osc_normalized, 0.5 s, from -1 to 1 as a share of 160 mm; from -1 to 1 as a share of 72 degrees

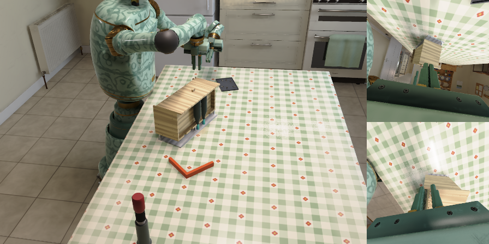R 414 -122 983, 0 0 -100, 100 -9 0, 16. L 443 56 946, -8 -87 -48, 100 -8 -1, 2. Base. Camera 699 -1741 1723, -18 82 -54, 98 19 -4

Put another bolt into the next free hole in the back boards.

[0.120, 0.639, 0.073, 0.000, 0.000, 0.000, 0.71, -0.008, -0.100, 0.033, -0.002, -0.001, -0.007, 0.99, 0.000, 0.000, 0.000]
